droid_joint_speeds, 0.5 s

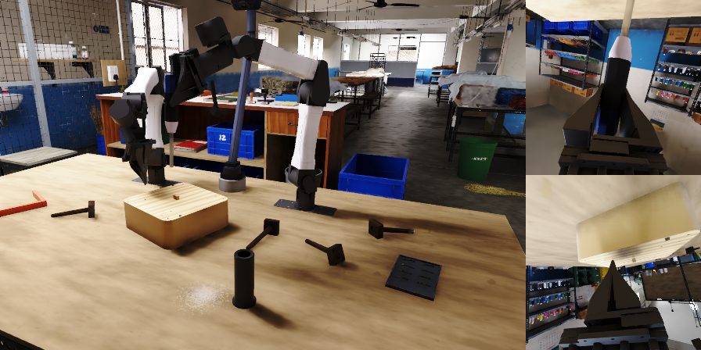R joints 24 -16 129 27 65 -27, 328 -120 870, 36 63 -69, -87 50 0, 0. L joints 43 -6 80 39 103 6, 386 37 1117, 80 -46 -38, 49 87 -2, 33. Camera 1135 604 1220, -88 -37 -30, -39 92 2

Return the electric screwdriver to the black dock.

[0.00, 0.00, 0.00, 0.00, 0.00, 0.00, 1.00, -0.53, 0.14, -0.17, 0.04, -0.16, -0.09, 0.69]
